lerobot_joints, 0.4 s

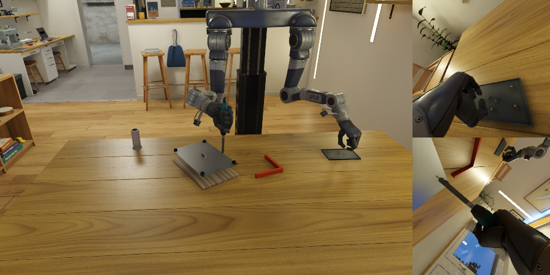R joints 20 15 4 92 -112 69 18, 590 -226 230, 99 4 -11, -6 98 -20, 0, tips 35 64 103, 20 38 68, 5 36 69, -9 32 65, -21 30 63. L joints 20 -3 6 99 2 -58 -2, 430 360 28, 2 0 -100, -91 -41 -2, 2, tips 18 -34 106, 18 -59 108, 7 -44 74, -10 -40 66, -21 -39 59. Torso joints 620. Base. Camera 1568 -333 677, -90 3 -44, 4 100 -2
{"right_j1.pos": 20.1, "right_j2.pos": 14.8, "right_j3.pos": 3.5, "right_j4.pos": 92.3, "right_j5.pos": -111.7, "right_j6.pos": 69.0, "right_j7.pos": 18.2, "right_grip.pos": 0, "right_thumb_x.pos": 35.0, "right_thumb_y.pos": 63.7, "right_thumb_z.pos": 102.7, "right_index_x.pos": 20.0, "right_index_y.pos": 37.7, "right_index_z.pos": 68.4, "right_middle_x.pos": 5.1, "right_middle_y.pos": 36.3, "right_middle_z.pos": 68.6, "right_ring_x.pos": -8.9, "right_ring_y.pos": 32.2, "right_ring_z.pos": 64.8, "right_little_x.pos": -21.4, "right_little_y.pos": 30.1, "right_little_z.pos": 62.8, "left_j1.pos": 19.9, "left_j2.pos": -2.7, "left_j3.pos": 6.2, "left_j4.pos": 98.8, "left_j5.pos": 1.7, "left_j6.pos": -58.2, "left_j7.pos": -1.8, "left_grip.pos": 2, "left_thumb_x.pos": 17.6, "left_thumb_y.pos": -34.4, "left_thumb_z.pos": 106.4, "left_index_x.pos": 18.2, "left_index_y.pos": -59.3, "left_index_z.pos": 107.8, "left_middle_x.pos": 6.6, "left_middle_y.pos": -43.7, "left_middle_z.pos": 74.4, "left_ring_x.pos": -10.1, "left_ring_y.pos": -40.2, "left_ring_z.pos": 65.6, "left_little_x.pos": -21.4, "left_little_y.pos": -39.3, "left_little_z.pos": 59.4, "t1.pos": 619.7, "forward.pos": 0.0, "left.pos": 0.0, "turn_left.pos": 0.0}

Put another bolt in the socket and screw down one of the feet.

{"right_j1.pos": 17.1, "right_j2.pos": 24.8, "right_j3.pos": 0.3, "right_j4.pos": 79.6, "right_j5.pos": -107.6, "right_j6.pos": 73.2, "right_j7.pos": 13.9, "right_grip.pos": 0, "right_thumb_x.pos": 34.4, "right_thumb_y.pos": 65.1, "right_thumb_z.pos": 101.9, "right_index_x.pos": 20.7, "right_index_y.pos": 43.8, "right_index_z.pos": 56.4, "right_middle_x.pos": 4.7, "right_middle_y.pos": 43.3, "right_middle_z.pos": 56.6, "right_ring_x.pos": -10.9, "right_ring_y.pos": 42.2, "right_ring_z.pos": 49.8, "right_little_x.pos": -22.4, "right_little_y.pos": 40.4, "right_little_z.pos": 47.2, "left_j1.pos": 19.9, "left_j2.pos": -2.9, "left_j3.pos": 6.2, "left_j4.pos": 99.0, "left_j5.pos": 1.8, "left_j6.pos": -58.2, "left_j7.pos": -1.9, "left_grip.pos": 2, "left_thumb_x.pos": 17.6, "left_thumb_y.pos": -34.4, "left_thumb_z.pos": 106.4, "left_index_x.pos": 17.9, "left_index_y.pos": -59.6, "left_index_z.pos": 107.7, "left_middle_x.pos": 6.6, "left_middle_y.pos": -43.7, "left_middle_z.pos": 74.6, "left_ring_x.pos": -10.1, "left_ring_y.pos": -40.2, "left_ring_z.pos": 65.8, "left_little_x.pos": -21.2, "left_little_y.pos": -39.3, "left_little_z.pos": 59.5, "t1.pos": 619.8, "forward.pos": -0.1, "left.pos": 0.2, "turn_left.pos": 0.0}
